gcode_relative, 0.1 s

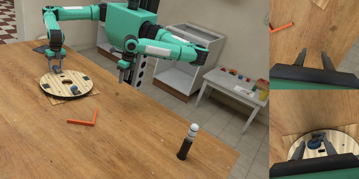R 614 -72 71, -1 0 -100, -98 18 1, 55. L 495 381 181, 0 -1 -100, -98 -17 0, 46. Base. Camera 1305 999 752, -71 -47 -52, -63 75 19

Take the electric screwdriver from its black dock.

T1 G91 G1 X0.0 Y-0.7 Z2.3
T2 G91 G1 X0.1 Y3.0 Z-0.3
